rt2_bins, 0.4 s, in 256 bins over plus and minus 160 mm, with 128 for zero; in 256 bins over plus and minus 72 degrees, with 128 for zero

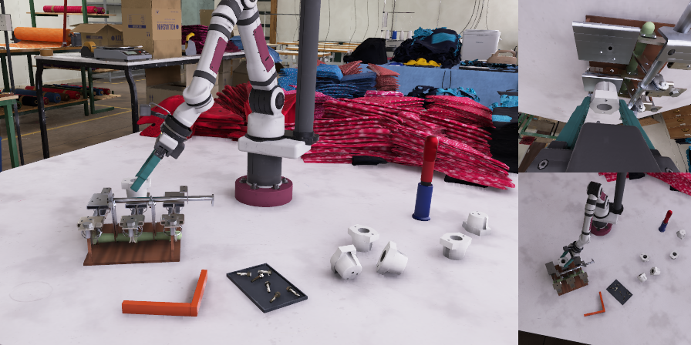R 374 -155 132, 32 -49 -81, 84 55 0, 52. Camera 1215 547 495, -87 -40 -30, -43 90 3

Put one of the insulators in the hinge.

0 128 128 125 128 128 128 128
